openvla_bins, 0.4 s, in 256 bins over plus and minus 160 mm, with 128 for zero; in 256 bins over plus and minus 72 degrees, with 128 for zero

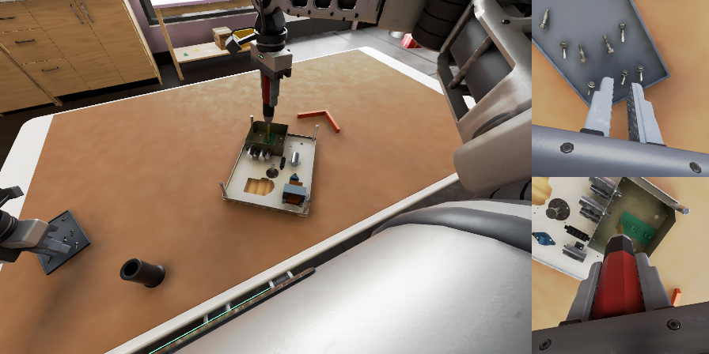R 10 -217 507, 0 59 81, -50 -70 51, 31. L -498 174 440, 0 59 81, 99 -8 6, 16. Base. Head -25 54. Camera 1250, 0 -59 -81

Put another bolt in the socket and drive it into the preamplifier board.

126 129 132 127 128 128 1 128 133 135 128 126 125 23 128 128 128 128 128
